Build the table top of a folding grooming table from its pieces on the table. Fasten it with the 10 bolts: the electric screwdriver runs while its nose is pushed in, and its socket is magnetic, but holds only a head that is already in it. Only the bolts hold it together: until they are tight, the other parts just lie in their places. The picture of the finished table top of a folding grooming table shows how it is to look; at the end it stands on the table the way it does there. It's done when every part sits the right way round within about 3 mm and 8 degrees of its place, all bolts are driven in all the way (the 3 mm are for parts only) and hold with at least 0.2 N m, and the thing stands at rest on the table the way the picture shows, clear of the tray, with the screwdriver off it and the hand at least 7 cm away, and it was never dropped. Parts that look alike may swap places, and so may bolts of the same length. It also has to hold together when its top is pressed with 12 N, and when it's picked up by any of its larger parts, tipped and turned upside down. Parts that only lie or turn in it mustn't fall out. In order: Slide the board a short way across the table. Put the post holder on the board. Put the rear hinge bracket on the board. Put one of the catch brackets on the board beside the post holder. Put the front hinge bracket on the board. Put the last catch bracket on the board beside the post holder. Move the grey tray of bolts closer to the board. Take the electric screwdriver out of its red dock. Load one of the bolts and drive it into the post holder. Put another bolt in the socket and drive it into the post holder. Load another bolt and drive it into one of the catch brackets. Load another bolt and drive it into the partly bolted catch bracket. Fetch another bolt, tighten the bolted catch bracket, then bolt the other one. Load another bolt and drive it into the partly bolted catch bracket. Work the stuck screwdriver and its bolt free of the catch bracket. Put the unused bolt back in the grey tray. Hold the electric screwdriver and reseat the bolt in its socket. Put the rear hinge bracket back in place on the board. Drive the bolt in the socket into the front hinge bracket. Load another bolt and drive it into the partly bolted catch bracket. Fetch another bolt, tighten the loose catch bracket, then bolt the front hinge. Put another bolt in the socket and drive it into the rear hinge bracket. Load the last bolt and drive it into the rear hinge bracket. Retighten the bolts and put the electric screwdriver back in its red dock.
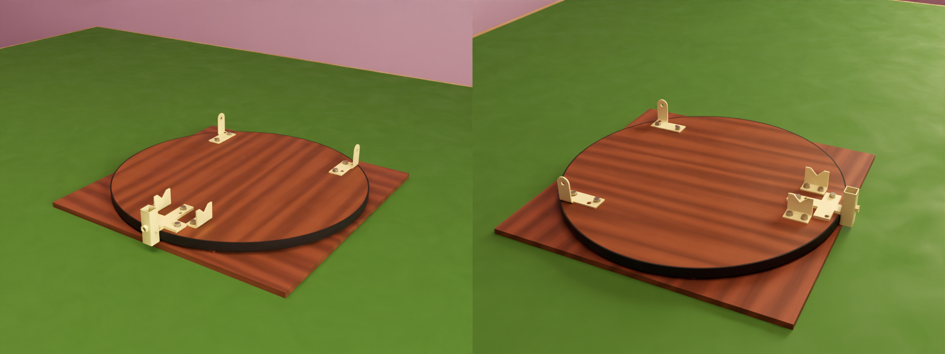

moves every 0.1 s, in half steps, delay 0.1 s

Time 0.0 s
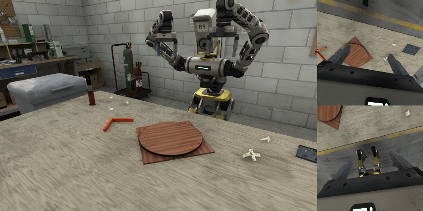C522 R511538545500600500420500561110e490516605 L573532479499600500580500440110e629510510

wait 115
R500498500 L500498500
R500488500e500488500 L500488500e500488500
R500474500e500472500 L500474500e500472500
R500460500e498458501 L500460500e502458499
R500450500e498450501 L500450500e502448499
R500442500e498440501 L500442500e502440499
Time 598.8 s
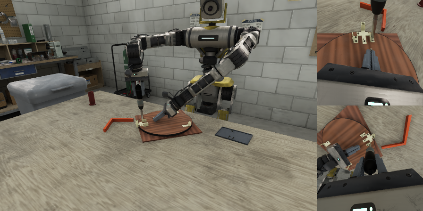C522 R473576478504599511400503506030e470518544 L490614481421562504506502600002e587534472

R495488494
R495486494
R495484494
R497482492
hold
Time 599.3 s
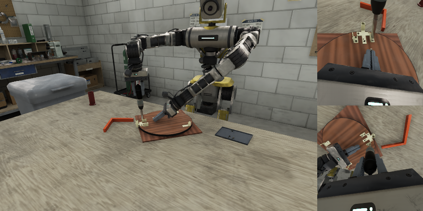C522 R473576479504599511400504506030e470518544 L490614481421562504506501600002e587534472

L509540509
hold
hold
hold
hold
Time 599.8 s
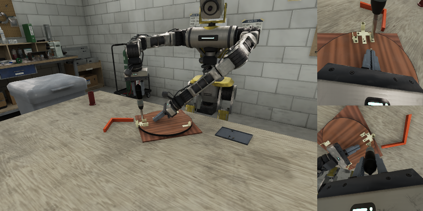C522 R473576479505599512400504506030e471518544 L490614481421562504506501600002e587534472

hold
hold
R497484492496500501490
R495486494496500501490
R497486492496500501490
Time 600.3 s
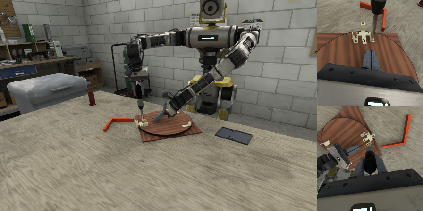C522 R473576479504599512400504506030e471518544 L490614481421562504506501600002e587534472

R497486492496500501490
R497486492494500502490
R497486492496500501490
hold
hold
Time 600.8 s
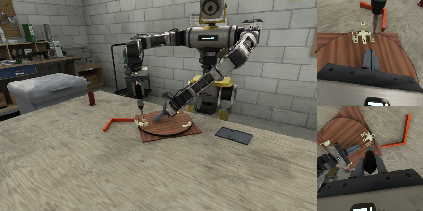C522 R473575479505599512400504506030e471518544 L490614481421562504506501600002e587534472

hold
hold
R497488492
R497488492497500502490
R497488492495500504490
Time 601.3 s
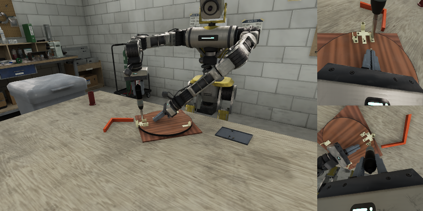C522 R472575479505599512400504506030e471518544 L490614481421562504506501600002e587534472

R495490494494500502490
hold
R497490492
hold
hold
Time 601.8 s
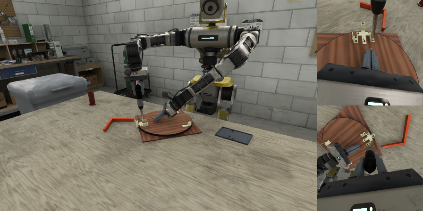C522 R473575479505599512400504506030e471518544 L490614481421562504506501600002e587534472

hold
hold
hold
hold
hold
